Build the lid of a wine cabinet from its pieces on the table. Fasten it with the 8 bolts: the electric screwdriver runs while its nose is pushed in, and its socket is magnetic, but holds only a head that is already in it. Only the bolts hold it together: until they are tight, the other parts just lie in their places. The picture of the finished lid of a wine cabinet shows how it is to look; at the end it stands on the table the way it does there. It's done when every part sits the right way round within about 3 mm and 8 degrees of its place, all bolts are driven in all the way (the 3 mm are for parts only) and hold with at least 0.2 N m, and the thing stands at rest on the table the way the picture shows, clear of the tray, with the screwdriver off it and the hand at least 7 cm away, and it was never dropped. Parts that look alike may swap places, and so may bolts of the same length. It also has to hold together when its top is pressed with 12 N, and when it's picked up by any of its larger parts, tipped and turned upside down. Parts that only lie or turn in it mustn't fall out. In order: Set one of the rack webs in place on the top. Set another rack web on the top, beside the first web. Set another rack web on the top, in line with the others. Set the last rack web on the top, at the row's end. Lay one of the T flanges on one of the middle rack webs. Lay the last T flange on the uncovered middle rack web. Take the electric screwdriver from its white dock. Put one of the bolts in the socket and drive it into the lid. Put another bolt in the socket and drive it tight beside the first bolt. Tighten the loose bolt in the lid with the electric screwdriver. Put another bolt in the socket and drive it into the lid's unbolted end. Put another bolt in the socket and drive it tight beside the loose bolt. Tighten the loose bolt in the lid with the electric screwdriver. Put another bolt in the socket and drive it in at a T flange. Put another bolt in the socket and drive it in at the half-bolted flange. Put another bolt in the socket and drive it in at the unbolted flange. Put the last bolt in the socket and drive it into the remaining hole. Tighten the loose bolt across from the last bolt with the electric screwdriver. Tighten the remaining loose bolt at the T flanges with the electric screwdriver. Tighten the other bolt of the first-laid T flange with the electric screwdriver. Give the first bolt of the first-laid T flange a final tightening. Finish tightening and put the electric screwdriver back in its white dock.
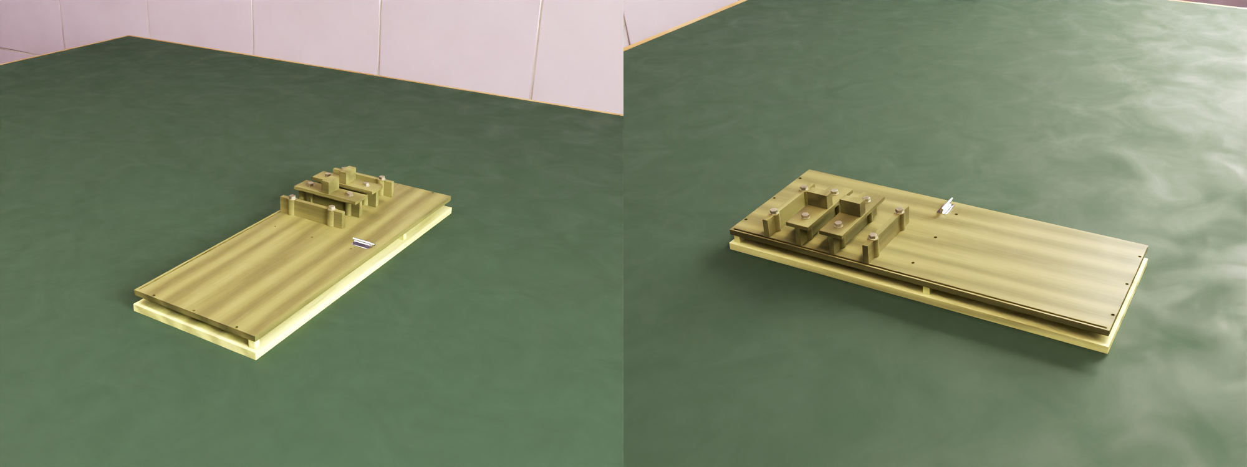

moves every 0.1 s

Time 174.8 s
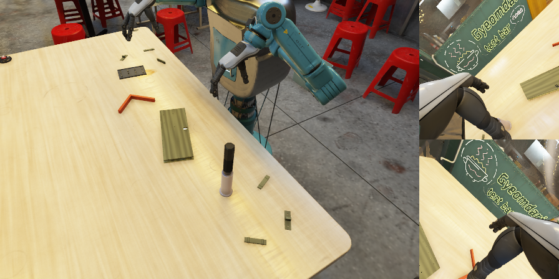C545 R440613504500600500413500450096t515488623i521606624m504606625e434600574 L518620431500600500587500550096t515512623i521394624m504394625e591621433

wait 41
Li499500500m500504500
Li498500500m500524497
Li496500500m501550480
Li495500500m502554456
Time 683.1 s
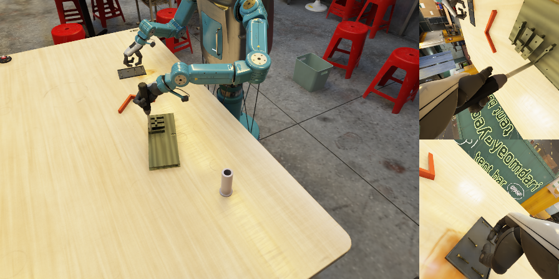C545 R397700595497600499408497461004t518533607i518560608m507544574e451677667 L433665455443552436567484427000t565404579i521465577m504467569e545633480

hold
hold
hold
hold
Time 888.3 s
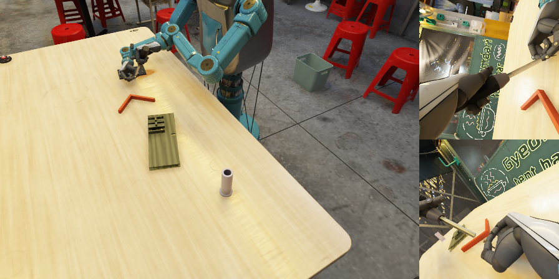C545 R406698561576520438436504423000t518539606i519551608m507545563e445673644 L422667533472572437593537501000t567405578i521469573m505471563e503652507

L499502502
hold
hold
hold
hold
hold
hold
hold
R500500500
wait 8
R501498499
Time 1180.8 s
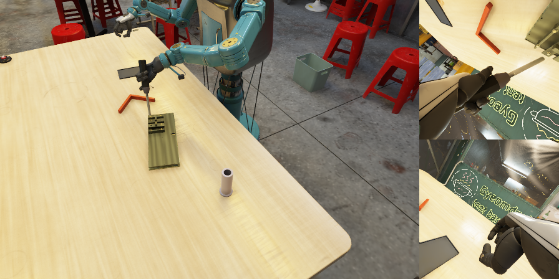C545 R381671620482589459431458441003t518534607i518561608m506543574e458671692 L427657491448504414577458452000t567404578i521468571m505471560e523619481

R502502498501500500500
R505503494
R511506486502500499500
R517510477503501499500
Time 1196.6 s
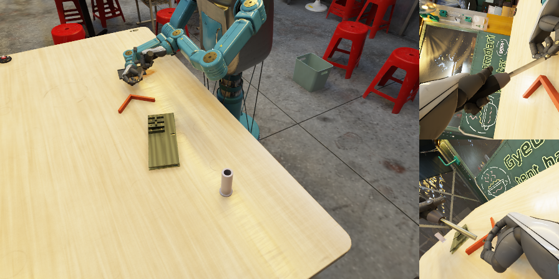C545 R412698552575519437436504424000t518539606i520551608m506545562e446674643 L429667524472570435592540504000t567404578i521469571m505471560e506640496

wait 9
R502499499
R505495498
R506493497
R504493497i500496497
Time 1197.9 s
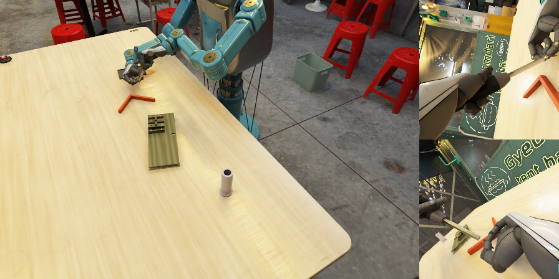C545 R414697551575520437436504424000t518539606i520551608m506545562e448675644 L429667524472570435592540504000t567404578i521469571m505471560e506640496

R502494498
R502495499
R501496499
R501497499
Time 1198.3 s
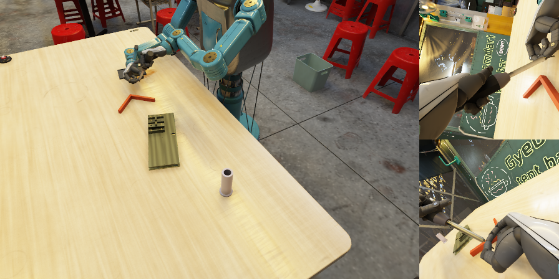C545 R414695550575520437435504424000t518539606i519551607m506545562e448675644 L429667524472570435592540504000t567404578i521469571m505471560e506640496

R501496498
hold
R501498499t500503499
hold
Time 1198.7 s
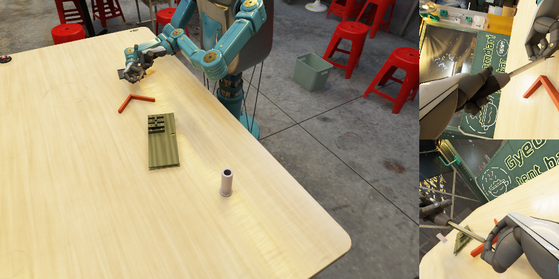C545 R415694550575520437436504424000t518539606i519551608m506545562e448675644 L429667524472571435592540504000t567404578i521469571m505471560e506640495

hold
hold
R501499500
hold
R500499500
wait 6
Re507502491
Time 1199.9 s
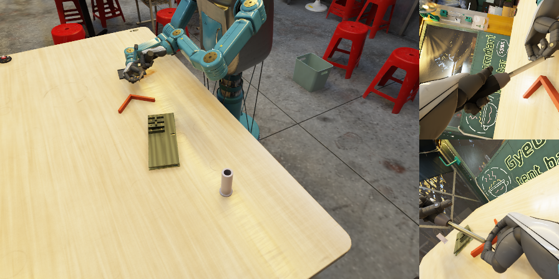C545 R415694550575519437436504424000t518539606i519551608m506545562e448675644 L429667524472571435592540504000t567404578i521469571m505471560e506640495

R501500500
L499500500499501500500
R500500500 L498499500499502500500
L496496502498503499500
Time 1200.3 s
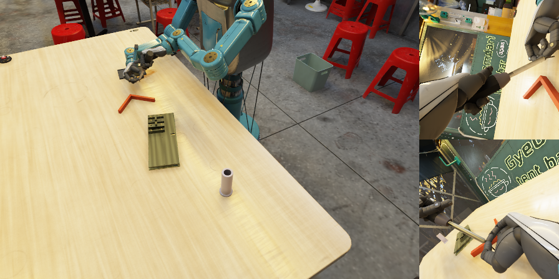C545 R415694550575519437436504424000t518539606i519551608m506545562e450676642 L429667524471570435592540503000t567404578i521469571m505471560e507640495

R500500500 L494494503496503498500
L492492505494503496500
R500500500 L491491507492503494500
L491490508491503494500
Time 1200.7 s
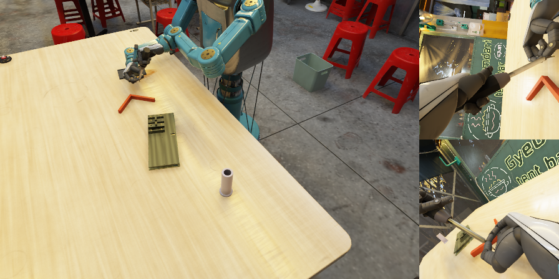C545 R415694550575519437436504424000t518539606i519551608m506545562e450676642 L426664525472566431594535495000t567404578i521469571m505471560e503637497

L491490509491503494500
L492491509492503494500
L492491509492503494500
L491491509491503495500e485488510
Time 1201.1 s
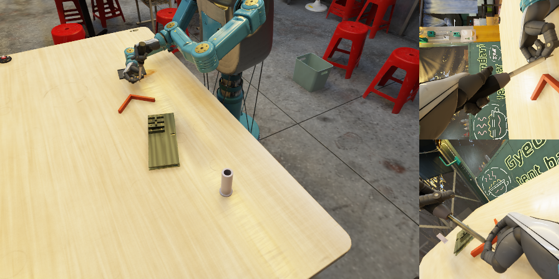C545 R415694550575519437436504424000t518538606i519551608m506545562e450676642 L422660529474560424596525487000t567404578i521469571m505471560e497634500

L491492509491503495500
L493494507493507498500
L495497503496511501500
L496498500497514503500
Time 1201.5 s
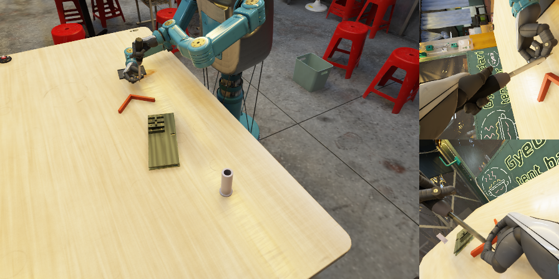C545 R415694550575519437436504424000t518538606i519551608m506545562e450676642 L419658531468552421595520475000t567404578i521469571m505471560e495630501

R501499499 L495498501497515503500
L495498502497516504500
R500499500 L495499502498516504500e515493484
L496499502497517504500
